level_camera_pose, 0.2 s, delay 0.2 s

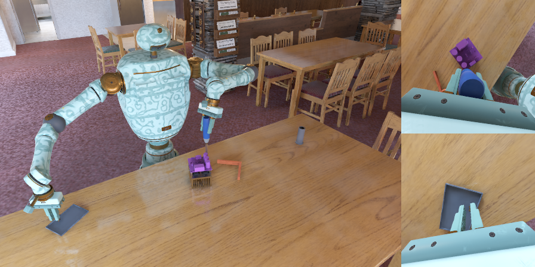R -626 882 800, 0 100 0, -100 0 -2, 13. L 14 668 1135, -21 94 -27, -77 0 64, 32. Base. Camera 930, -1 52 85, 100 2 0
R343720450500600500400500498013 L503667534479594473423500564032 B500500500

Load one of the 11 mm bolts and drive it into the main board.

L503668534478594473423500564000
